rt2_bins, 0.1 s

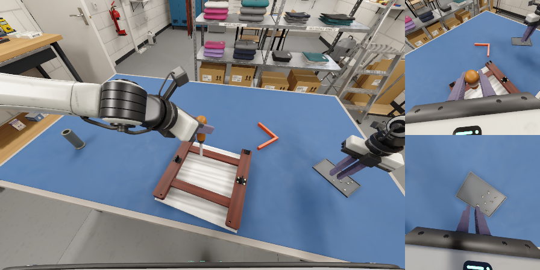R 406 -527 53, -2 6 -100, -60 -80 -4, 15. L 468 -8 258, 51 -50 -70, -71 -71 -1, 35. Base. Camera 148 0 579, 66 0 -75, -1 -100 0

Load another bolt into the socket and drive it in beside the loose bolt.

0 128 124 123 125 127 130 226 131 143 127 128 129 129 255 128 128 128
